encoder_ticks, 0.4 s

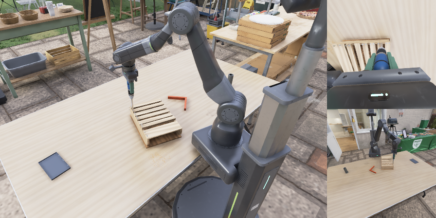R joints -42 41 75 1 64 -48, 513 318 985, 0 1 -100, 100 -2 0, 32. Torso joints 473. Base. Camera -498 633 1645, 71 -36 -61, -46 -89 0
1575,2513,2897,2055,2778,1504,32,473,0,0,2048

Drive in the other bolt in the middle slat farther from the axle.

1563,2492,2915,2055,2783,1516,0,473,0,0,2048
